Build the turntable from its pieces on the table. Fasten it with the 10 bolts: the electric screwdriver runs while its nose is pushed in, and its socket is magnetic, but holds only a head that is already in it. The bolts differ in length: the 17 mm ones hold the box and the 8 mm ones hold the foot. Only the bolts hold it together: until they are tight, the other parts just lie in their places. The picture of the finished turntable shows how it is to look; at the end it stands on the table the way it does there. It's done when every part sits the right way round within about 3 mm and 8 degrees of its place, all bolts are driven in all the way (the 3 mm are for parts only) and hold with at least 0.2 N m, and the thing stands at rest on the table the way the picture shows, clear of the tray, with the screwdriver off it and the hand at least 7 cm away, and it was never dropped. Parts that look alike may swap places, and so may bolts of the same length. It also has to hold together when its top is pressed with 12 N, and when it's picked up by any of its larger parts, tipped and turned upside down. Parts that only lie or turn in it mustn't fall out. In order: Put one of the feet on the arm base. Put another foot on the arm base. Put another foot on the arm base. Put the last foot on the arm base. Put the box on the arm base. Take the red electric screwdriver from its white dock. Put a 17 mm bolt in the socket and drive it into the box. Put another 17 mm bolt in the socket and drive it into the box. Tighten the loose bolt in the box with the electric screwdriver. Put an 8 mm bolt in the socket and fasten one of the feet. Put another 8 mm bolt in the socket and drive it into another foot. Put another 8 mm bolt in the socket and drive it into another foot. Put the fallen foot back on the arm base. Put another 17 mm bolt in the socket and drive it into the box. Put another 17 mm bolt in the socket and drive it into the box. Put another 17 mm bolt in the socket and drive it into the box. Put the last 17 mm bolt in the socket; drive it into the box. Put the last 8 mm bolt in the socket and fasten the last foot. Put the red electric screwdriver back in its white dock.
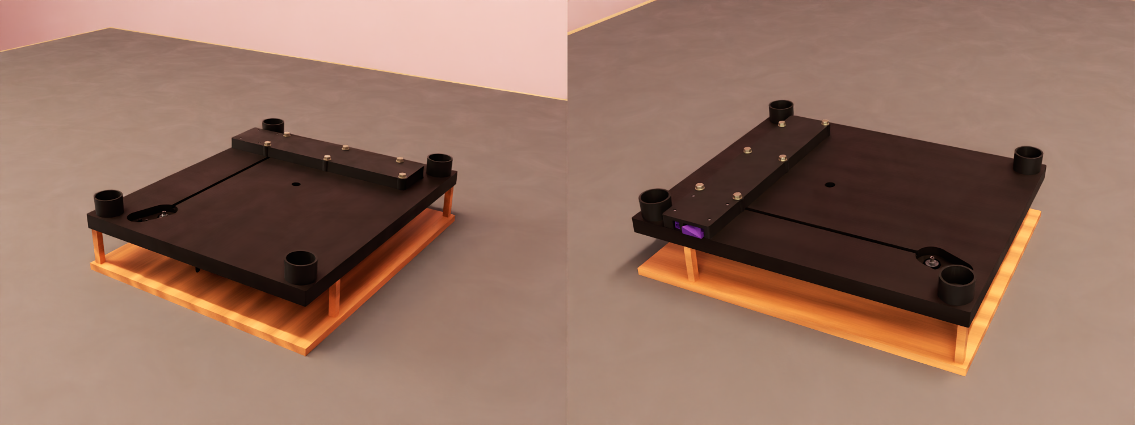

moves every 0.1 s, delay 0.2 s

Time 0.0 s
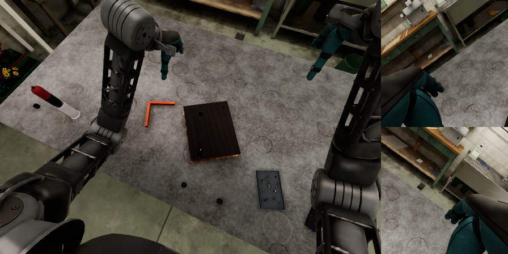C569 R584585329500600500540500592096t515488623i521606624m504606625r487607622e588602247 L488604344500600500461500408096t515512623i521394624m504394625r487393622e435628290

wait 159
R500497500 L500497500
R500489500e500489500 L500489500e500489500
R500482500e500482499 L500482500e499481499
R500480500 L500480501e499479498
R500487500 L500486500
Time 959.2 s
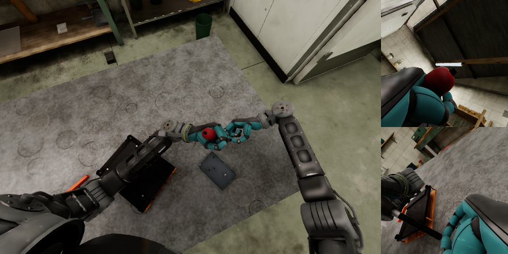C569 R539650291444526421427531561000t517542605i519554607m506545563r490544556e589616227 L524609273552480417434552445000t535436603i520461567m505462567r491465561e419645240

R501500499510516504500
R501500499510516504500
R501500499509516503500 L500499500501500499500
R501500498509516503500
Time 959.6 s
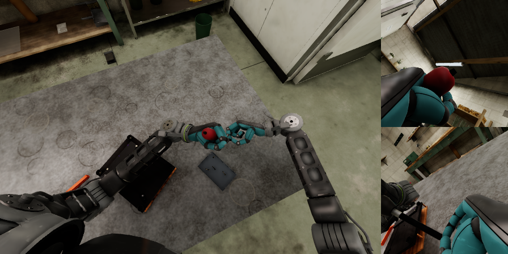C569 R538650292427533440442518580000t518541605i519554607m506545563r490544556e595621213 L524610272553480417434552445000t535436603i520461567m505462567r491465561e418645240

R501500498510516503500 Lr499492494
R500500499510516503500
R499500499510515504500
R499501498510515504500e497508469
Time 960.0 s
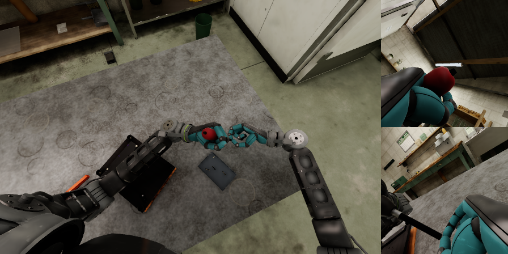C569 R538650292414537464462503593000t519541605i519554607m506545563r490544556e597625199 L524609272552479417435552445000t535436603i520461567m505462567r490465561e419645240

R499501498509516503500
R500500498509516503500
R499500498510515503500
R498500499510515504500
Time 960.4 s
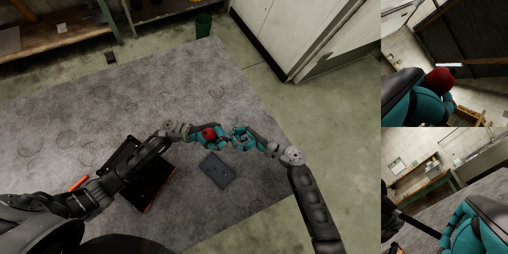C569 R538650293407536490485488598000t519541605i519554607m506545563r490544556e596628185 L524609272553479417435552445000t535436603i520461567m505462567r490465561e419645240

R499500499510516504500
R499501499510516503500
R498501499510516503500
R498500499510515504500
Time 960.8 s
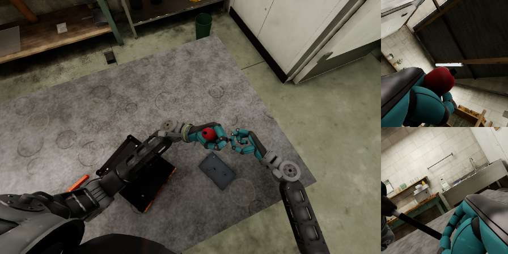C569 R538650293406531517509473596000t519541605i519554607m506545563r490544556e588633174 L524609272553479417435552445000t535436603i520461567m505462567r490465561e419645240

R498500499510515504500
R498500500510516503500
R498500499510516503500
R498500499509514503500
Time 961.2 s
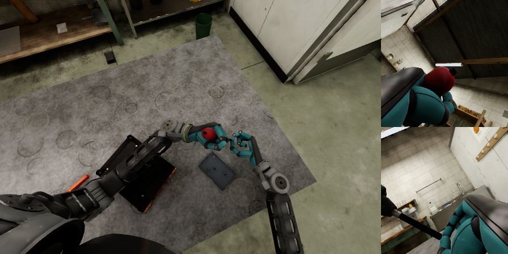C569 R538650294412522542531461586000t519541605i519554607m506545563r490544556e571640165 L524609272553480417435552445000t535436603i520461567m505462567r490465561e419645240

R498500500506509502500
hold
hold
Lm500494491
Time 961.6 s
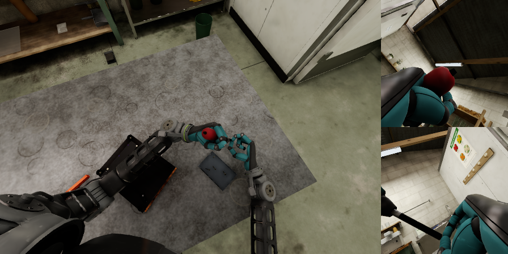C569 R538650294421513561549453573000t519541605i519554607m506545563r490544556e551643161 L524609272553480417435552445000t535436603i520461567m505462567r490465561e419645240

hold
L500500500
hold
hold
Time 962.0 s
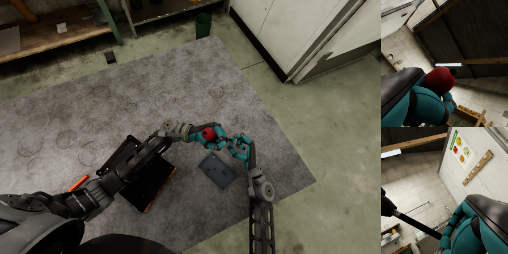C569 R538649294422513561549452573000t518541605i519554607m506545563r490544556e550643161 L524609272553480417435553445000t535436603i520461567m505462566r490465561e419645240

hold
hold
R499499501497495499500
R500499502493488498500e547494505 Lm501493492
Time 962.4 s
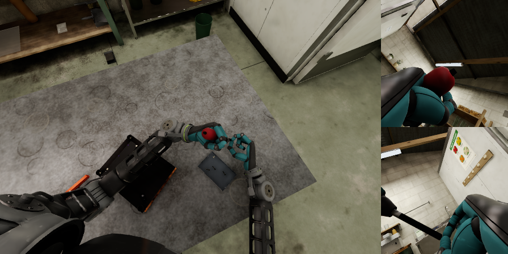C569 R538649294422513561549452573000t518541605i519554607m506545563r490544556e550643161 L524609272553480417435552445000t535436603i520461567m505462566r490465561e418645240

R502499502491485497500
R502499501490484497500
R499500501490484497500
R499499502490485497500
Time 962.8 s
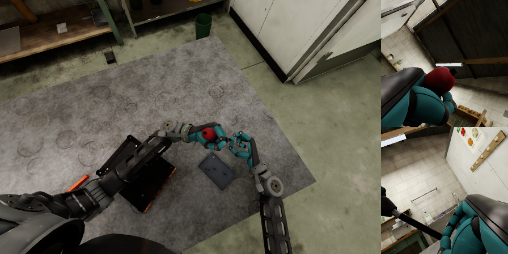C569 R538650294413520545534459585000t518541605i519554607m506545563r490544556e565641163 L525609272553480418435553445000t535436603i520461567m506462567r490465561e418645240

R500499502490485496500
R501499501490484496500 Lm500493492
R501500501490484497500e530484525
R500500501490484497500
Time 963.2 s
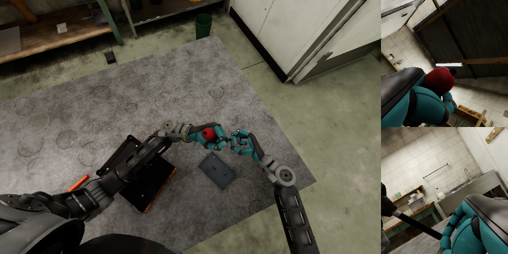C569 R538650294407530520512472595000t518541605i519554607m506545563r490544556e584635171 L524609272553480418435552445000t535436603i520461567m506462567r490465561e418645240

R500499501491484497500
R500499501491485497500
R499500501490485496500
R499500502490484496500
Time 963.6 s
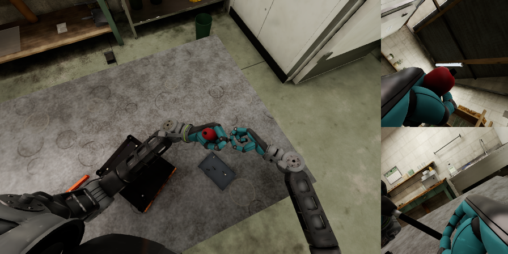C569 R538650293406535493488485598000t518541605i519554607m506545563r490544556e595629183 L524609272553480418435552445000t535436603i520461567m506462567r490465561e419645240

R500500502490484497500
R500500501490484497500
R500500501491484497500
R500499502491485497500 Li502492491
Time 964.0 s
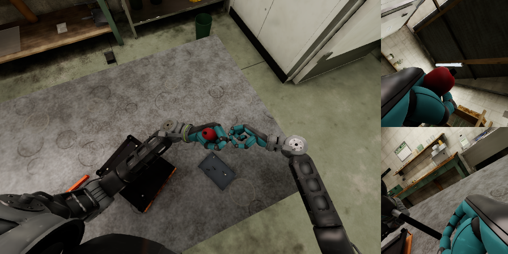C569 R538650292413536467465501594000t519541605i519554607m506545563r490544556e598625195 L524609272553479417435552445000t535436603i520461567m506462567r490465561e419645240

R499499502490485496500 Lm499493491
R498500501490484496500
R498500501491484497500
R498500502491484497500
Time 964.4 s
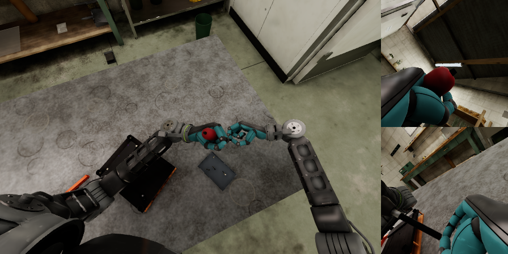C569 R539650292425533443445517582000t519541605i519554607m506545563r490544556e597621209 L524609272552479417435552445000t535436603i521461567m505462567r490465561e419645240

R498500502490484497500 Li501492491
R499500502491485497500 Lm500493492
R499500501494490498500 Lr500492495
hold
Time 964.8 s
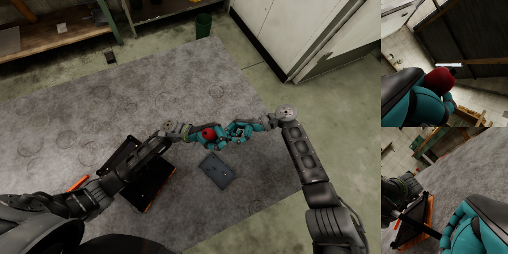C569 R539650292442526423429530564000t519541605i519554607m506545563r490544556e591617224 L524609272553479417435552445000t535436603i520461567m505462567r490465561e419645240

R500500499500499499500 Lm501493491
hold
R500499501
Li501492490r499492494
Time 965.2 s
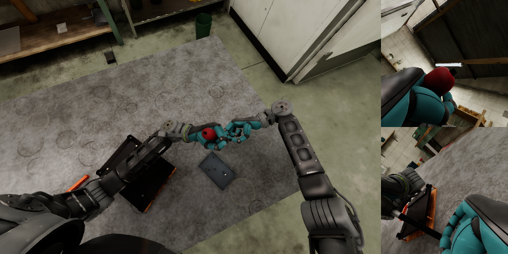C569 R539650291447524418425533558000t519541605i519554607m506545563r490544556e588615230 L524609272553480417435552445000t535436603i520461567m506462567r491465561e419645240

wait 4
R500500500
R501501500
R502502500
R502503500t500505497
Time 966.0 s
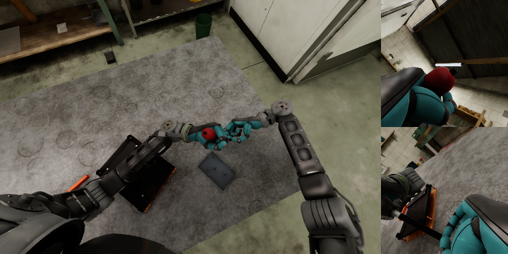C569 R539650292447524419425533558000t519541605i519554607m506545563r490544556e588615230 L524609272553480417435553445000t535436603i520461567m506462567r491465561e419645240

hold
hold
Lm500494491
hold
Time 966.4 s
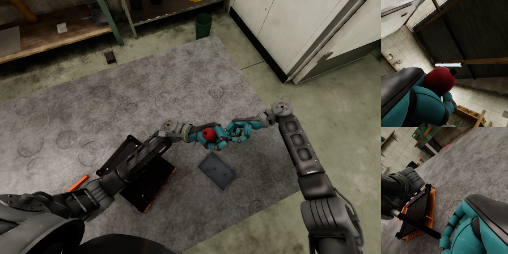C569 R540650292447524418425533558000t519541605i519554607m506545563r490544556e588615230 L524609272552479417435553445000t535436603i520461567m506462567r491465561e419645240

hold
hold
Lr499492494
hold
hold
Lm500493492
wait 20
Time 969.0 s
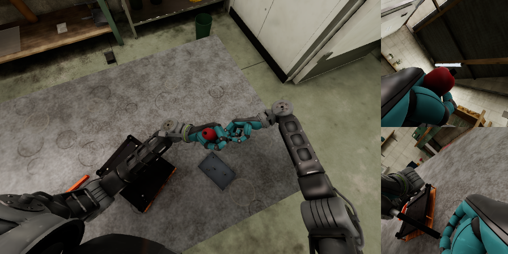C569 R540651292447524418425533558000t519541605i519554607m506545563r490544556e588615230 L524609272552479417435553445000t535436603i520461567m505462567r490465561e419645240

hold
hold
hold
Rt500506497
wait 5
Ri501496498
Lr499492495
hold
R500501500t500504498i500497499
Rt500501500i500499500
Rt500498500i500502500
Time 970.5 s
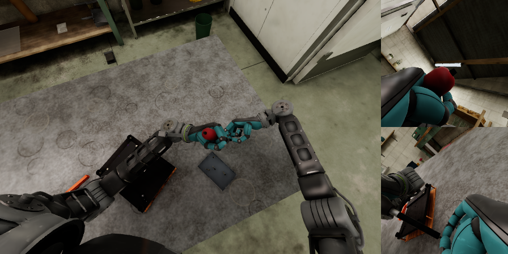C569 R540651292447524418425533558000t519541605i519554607m506545563r490544556e588615230 L524609272552479417435553445000t535436603i520461567m505462567r490465561e419645240

Rt500496500i500504500
Rt500493501i499507500m500500501r500499501 Lr500492494
Rt499491500i499506500m500499505r500498505
Rt499494500m500498507r500497506
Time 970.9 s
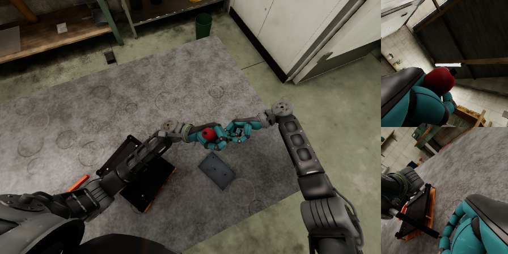C569 R540651292447524419426533558000t519540606i519556607m506545563r490544556e588615230 L524609272552479417435552445000t535436603i520461567m505462567r490465561e419645240

Rm500498508r500498507
Rm500500506r500499505
Ri500501500m500500504r500500504
R501499501 L500499500
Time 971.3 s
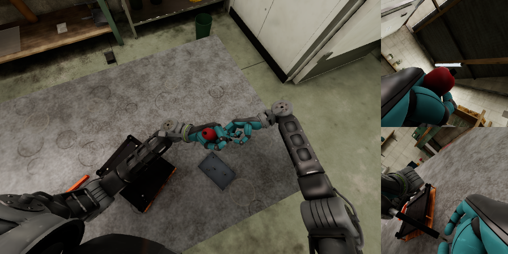C569 R540651292447524418425533558006t518532606i518562607m506544568r490541561e588615230 L524609272552479417435553446000t535436603i520461567m505462567r491465561e419645240

R502499503 L499496500
R504498506m500500501 L497494500
R507497510 L495491499
R505497513501500500500 L491491499500499501500
